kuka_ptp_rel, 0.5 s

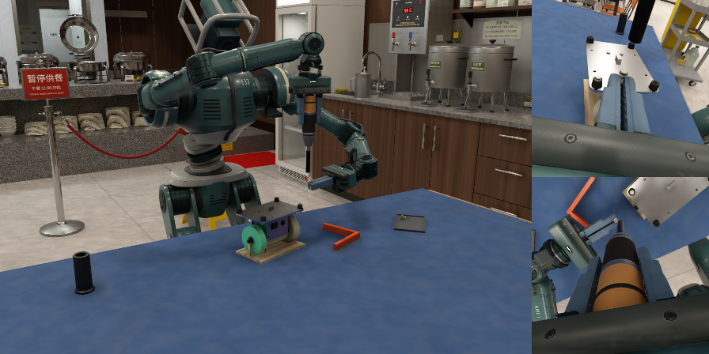R joints 109 -7 -83 66 -74 102 90, 431 104 373, 0 0 -100, -26 -97 0, 37. L joints 33 53 -51 94 -37 57 -93, 431 122 174, 0 -99 -15, -100 0 1, 3. Torso joints 397. Base. Camera 1632 -723 590, -84 48 -26, 50 87 -1

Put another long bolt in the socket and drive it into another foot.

R: GRIP(31.1)
L: PTP_REL {A1 -0.84, A2 -1.42, A3 0.24, A4 -0.52, A5 0.41, A6 -0.36, A7 -1.55}
L: GRIP(3.3)
